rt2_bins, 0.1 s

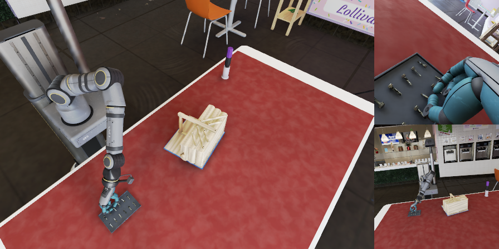R 512 -151 12, 26 -2 -96, 10 -99 5, 0, tips 15 31 90, 15 48 92, 5 37 62. Base. Camera 920 -167 946, -40 46 -79, 74 67 1

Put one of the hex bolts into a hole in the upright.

0 128 128 127 128 128 128 253 128 128 128 128 128 128 128 128 128 128 128 128
